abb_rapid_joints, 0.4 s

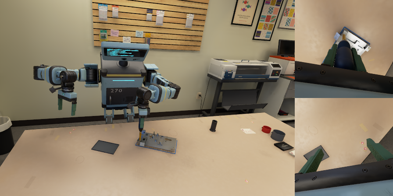R joints 145 71 -102 118 92 -97 90, 453 -382 232, 12 -12 -98, -71 -70 0, 110. L joints 114 18 -78 82 -96 99 144, 556 64 162, 0 -1 -100, -99 16 -1, 34. Torso joints 372. Base. Camera 1467 -184 731, -89 27 -38, 26 96 7
T_ROB_R: MoveAbsJ [144.8,70.9,-102.4,117.5,92.5,-96.5,90.5], vmax, fine, tool0;
T_ROB_R: g_MoveTo 110.0;
T_ROB_L: MoveAbsJ [114.5,17.6,-77.8,82.4,-96.0,99.4,144.3], vmax, fine, tool0;
T_ROB_L: g_MoveTo 33.7;
Set_torso [372.0];
Set_base [0.0,0.0,0.0];

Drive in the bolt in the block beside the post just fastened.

T_ROB_R: MoveAbsJ [144.8,70.8,-102.4,117.4,92.5,-96.5,90.4], vmax, fine, tool0;
T_ROB_L: MoveAbsJ [114.0,17.7,-78.0,82.4,-96.2,98.9,144.2], vmax, fine, tool0;
T_ROB_L: g_MoveTo 0.1;
